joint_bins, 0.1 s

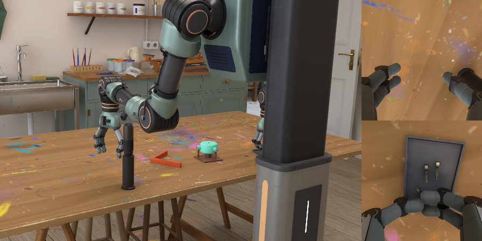R joints 17 31 61 30 -82 -98, 477 -496 11, 0 0 -100, 11 99 0, 0, tips 0 -6 123, 12 7 126, -12 7 126. L joints 21 -2 83 -3 -103 18, 530 226 94, 1 1 -100, -95 -30 -1, 69, tips 0 44 145, 12 -42 146, -12 -42 147. Torso joints 781. Base. Camera -908 937 553, 80 -56 -21, -57 -82 3

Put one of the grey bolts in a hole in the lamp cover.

128 128 127 128 129 128 0 128 124 131 128 131 130 128 131 131 128 128 128 128 128 128 139 128 128 128 128 128 128 128 128 128 128 128 128 128
